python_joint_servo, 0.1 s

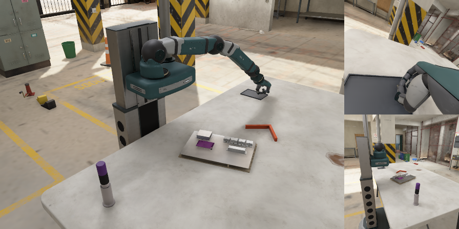R joints -79 88 43 10 23, 177 753 13, -22 12 -97, 49 87 0, 0, tips 18 39 106, 19 52 108, 7 44 72. Torso joints 716. Base. Camera 1082 -789 815, -67 57 -48, 67 74 -4
arm.servo_j([-1.381, 1.532, 0.752, 0.174, 0.401])
arm.gripper.move(0.000)
arm.move_thumb(0.018, 0.039, 0.106)
arm.move_index(0.019, 0.052, 0.108)
arm.move_middle(0.007, 0.044, 0.072)
torso.move(0.716)
base.move(0.000, 0.000, 0.000)

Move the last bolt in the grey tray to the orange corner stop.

arm.servo_j([-1.381, 1.506, 0.780, 0.172, 0.401])
arm.move_thumb(0.018, 0.041, 0.106)
arm.move_index(0.020, 0.049, 0.107)
arm.move_middle(0.007, 0.044, 0.069)
